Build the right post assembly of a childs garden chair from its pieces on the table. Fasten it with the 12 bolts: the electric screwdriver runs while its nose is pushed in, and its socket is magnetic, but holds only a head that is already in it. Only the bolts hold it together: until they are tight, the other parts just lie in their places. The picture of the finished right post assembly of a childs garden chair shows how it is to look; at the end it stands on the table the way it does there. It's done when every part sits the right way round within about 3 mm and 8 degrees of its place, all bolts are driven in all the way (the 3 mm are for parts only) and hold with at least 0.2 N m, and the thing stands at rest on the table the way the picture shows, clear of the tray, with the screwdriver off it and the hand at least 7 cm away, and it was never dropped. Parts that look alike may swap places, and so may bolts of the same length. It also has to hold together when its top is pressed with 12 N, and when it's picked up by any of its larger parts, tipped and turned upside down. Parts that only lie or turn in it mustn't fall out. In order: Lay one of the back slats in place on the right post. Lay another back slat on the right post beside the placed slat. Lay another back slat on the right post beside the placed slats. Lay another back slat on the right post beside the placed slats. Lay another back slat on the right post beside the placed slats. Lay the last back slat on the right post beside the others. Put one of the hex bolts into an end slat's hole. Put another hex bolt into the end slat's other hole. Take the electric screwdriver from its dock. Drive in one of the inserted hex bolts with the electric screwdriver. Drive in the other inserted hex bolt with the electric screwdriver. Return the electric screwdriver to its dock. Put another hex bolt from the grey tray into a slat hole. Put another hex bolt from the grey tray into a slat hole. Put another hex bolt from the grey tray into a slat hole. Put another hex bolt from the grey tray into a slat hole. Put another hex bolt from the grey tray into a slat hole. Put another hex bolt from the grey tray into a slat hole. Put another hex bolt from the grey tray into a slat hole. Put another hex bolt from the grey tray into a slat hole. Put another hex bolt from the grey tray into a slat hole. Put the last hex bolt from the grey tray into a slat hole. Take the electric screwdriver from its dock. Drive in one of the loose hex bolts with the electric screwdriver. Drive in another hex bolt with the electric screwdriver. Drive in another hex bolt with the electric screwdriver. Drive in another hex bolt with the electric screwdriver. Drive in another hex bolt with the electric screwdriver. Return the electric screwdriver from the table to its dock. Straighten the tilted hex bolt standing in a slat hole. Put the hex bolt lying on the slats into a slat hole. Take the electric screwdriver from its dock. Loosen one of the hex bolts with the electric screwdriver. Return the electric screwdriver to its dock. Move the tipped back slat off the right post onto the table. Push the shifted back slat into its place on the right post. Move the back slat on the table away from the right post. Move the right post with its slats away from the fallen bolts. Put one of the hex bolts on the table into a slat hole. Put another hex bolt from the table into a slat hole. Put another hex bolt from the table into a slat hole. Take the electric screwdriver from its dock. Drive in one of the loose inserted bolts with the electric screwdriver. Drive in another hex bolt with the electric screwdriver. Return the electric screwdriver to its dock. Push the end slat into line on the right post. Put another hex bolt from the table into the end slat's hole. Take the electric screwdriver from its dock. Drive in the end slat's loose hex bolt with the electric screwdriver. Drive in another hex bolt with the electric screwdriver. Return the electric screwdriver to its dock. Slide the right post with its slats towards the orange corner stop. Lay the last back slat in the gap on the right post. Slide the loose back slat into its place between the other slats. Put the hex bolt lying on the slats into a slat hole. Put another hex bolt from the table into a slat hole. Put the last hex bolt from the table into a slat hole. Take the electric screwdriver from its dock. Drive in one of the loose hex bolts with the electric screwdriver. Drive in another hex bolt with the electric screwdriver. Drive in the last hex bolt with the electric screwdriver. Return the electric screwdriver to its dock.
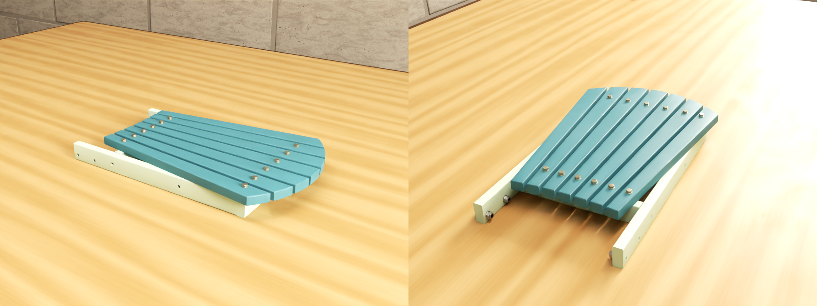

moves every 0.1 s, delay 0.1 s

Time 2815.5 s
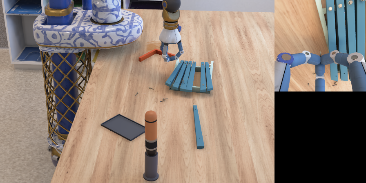C529 R540707691498600497559499419001t500492632i507504632m492504632e509584735

R547500481495486501500
R544501482495486501500
R540501483495487501500
R537503485496489501500
R533505487497490501500
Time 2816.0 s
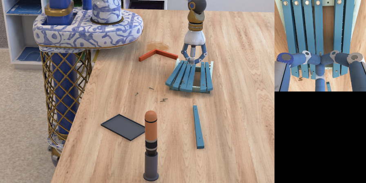C529 R561707683498599490575495435001t500492632i507504632m492504632e518592734

R527508489498493501500
R521511491
R515514494499500499500
R509515497
R504510499
